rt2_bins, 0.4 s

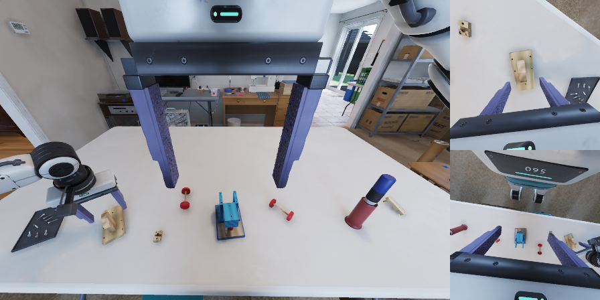R 304 -1 358, 0 0 -100, 0 100 0, 128. L 465 386 54, 21 14 -97, -56 83 0, 79. Base. Camera 159 0 490, 84 0 -54, 0 -100 0

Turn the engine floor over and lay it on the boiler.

0 128 128 128 128 128 128 0 134 131 106 128 128 128 96 128 128 128
